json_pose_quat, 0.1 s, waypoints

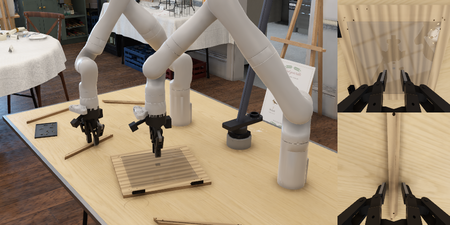R 487 -356 29, 0 0 -100, 30 -95 0, 35. L 388 -18 89, 0 0 -100, -33 -94 0, 31. Camera 1166 1222 821, -52 -77 -37, -83 56 -2
{"right": {"position": [0.487, -0.356, 0.029], "rotation": [0.001, 0.989, 0.151, -0.001], "gripper": 0.035}, "left": {"position": [0.388, -0.018, 0.089], "rotation": [0.002, 0.986, -0.169, 0.001], "gripper": 0.031}}

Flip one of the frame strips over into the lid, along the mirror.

{"right": {"position": [0.486, -0.356, 0.027], "rotation": [0.001, 0.988, 0.152, 0.000]}, "left": {"position": [0.387, -0.019, 0.091], "rotation": [0.002, 0.986, -0.167, -0.001]}}
